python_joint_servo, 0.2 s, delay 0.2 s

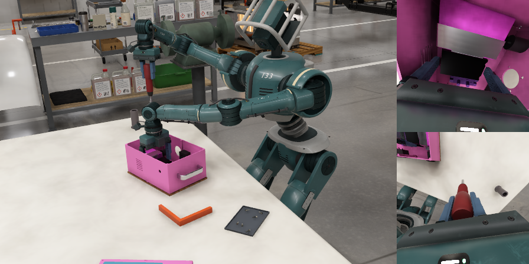R joints 127 65 -98 92 -72 114 0, 417 -380 327, 0 2 -100, 51 -86 -1, 34. L joints 83 -16 -86 35 -98 89 -27, 538 -100 61, -1 0 -100, -98 -19 1, 105. Torso joints 302. Base. Camera 1201 1392 833, -46 -80 -38, -86 51 -5
right.servo_j([2.214, 1.130, -1.710, 1.605, -1.262, 1.984, -0.006])
right.gripper.move(0.034)
left.servo_j([1.451, -0.286, -1.508, 0.618, -1.706, 1.545, -0.475])
left.gripper.move(0.105)
torso.move(0.302)
base.move(0.000, 0.000, 0.000)

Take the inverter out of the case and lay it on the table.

right.servo_j([2.215, 1.128, -1.709, 1.604, -1.262, 1.987, -0.005])
right.gripper.move(0.000)
left.servo_j([1.445, -0.283, -1.511, 0.623, -1.709, 1.540, -0.472])
